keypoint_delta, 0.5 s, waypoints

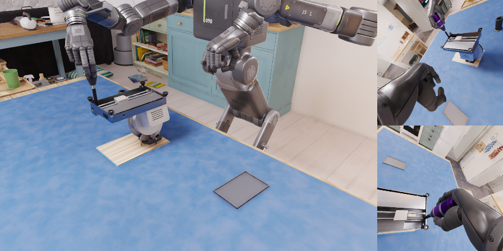R -304 315 916, 4 100 0, 29 -1 -96, 28, tips 14 27 124, 23 71 125, 5 70 125, -10 43 56, -22 41 51. L 89 300 843, 0 100 0, 99 0 17, 3, tips 18 -33 106, 18 -60 108, 7 -43 74, -10 -40 66, -22 -39 59. Base. Camera 621, 0 49 87, 100 0 0

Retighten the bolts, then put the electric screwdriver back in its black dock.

R498500498494500482505500523t503533487i498485496m500483493r500500500l500500501 L501500501495499498504499500t500500500i500501500m499500500r500500499l500500500 B500500500
